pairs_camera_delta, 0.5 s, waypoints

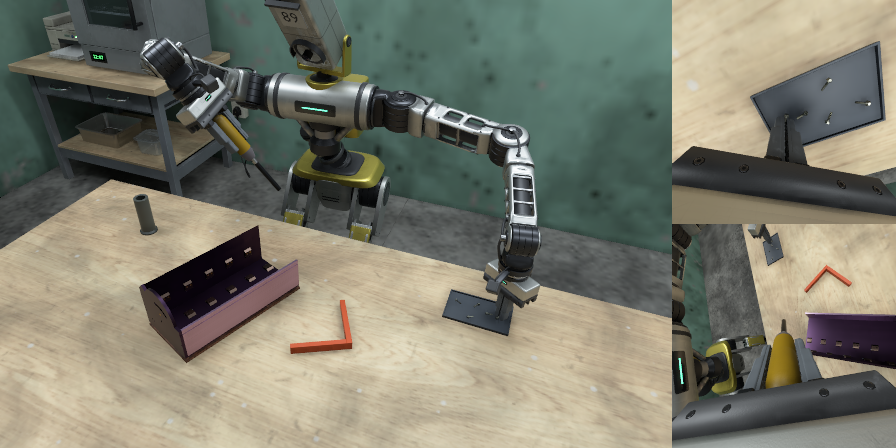R -209 -174 1032, 56 67 48, -40 73 -55, 31. L 379 204 1119, -1 82 57, -51 -49 70, 2. Base. Camera 824, 1 -82 -58

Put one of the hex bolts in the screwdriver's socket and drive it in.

R: position x=+30 y=+20 z=+9 rotation rx=+0.0 ry=+0.0 rz=+0.0 grip=-31 | L: position x=-12 y=-21 z=-10 rotation rx=+0.1 ry=-0.7 rz=-0.5 grip=-1 | base forward=+0 left=+0 turn_left=+0.0
